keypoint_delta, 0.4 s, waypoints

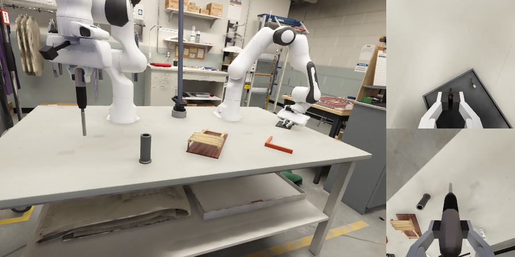R -329 98 640, 0 100 0, -96 0 29, 27. L 666 387 1334, -61 70 -36, -51 0 86, 6. Camera 406, 3 33 94, 100 -10 0

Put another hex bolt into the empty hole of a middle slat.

R500499500474500508526500492 L498485498503500496499500504
